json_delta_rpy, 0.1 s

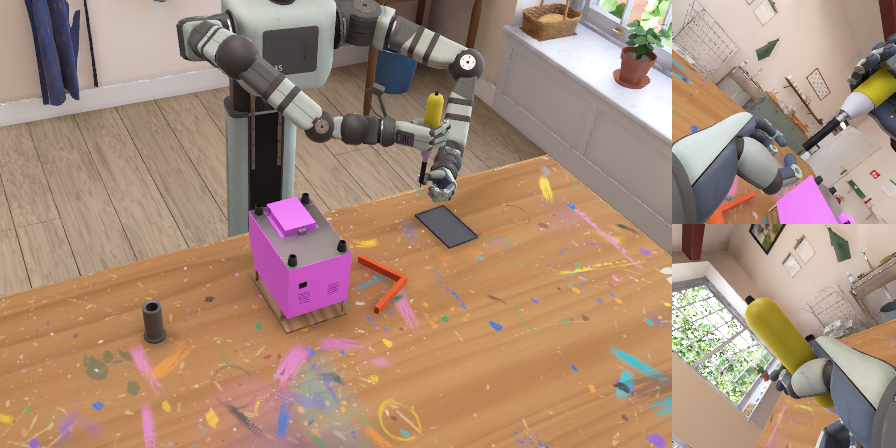R 576 203 389, -20 98 3, 98 20 0, 0, tips 11 48 96, 17 37 102, 4 32 100, -10 37 101. L 581 172 232, 24 -95 22, -97 -24 0, 6, tips 15 -26 90, 15 -53 91, 5 -37 62, -8 -34 55. Base. Camera 1753 -579 1218, -71 32 -63, 37 93 7

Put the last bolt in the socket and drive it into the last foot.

{"left": {"grip": 0.08}}
